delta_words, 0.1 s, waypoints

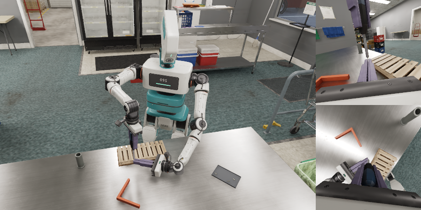R -114 837 857, 0 100 -1, -55 1 83, 30. L -105 969 853, -95 13 28, 28 0 96, 2. Base. Camera 1035, 2 55 83, 100 -3 0

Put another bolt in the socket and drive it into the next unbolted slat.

R down 8 tipaway 0 close 30 L right 1 up 1 away 1 tipaway 0 close 2 B500500500
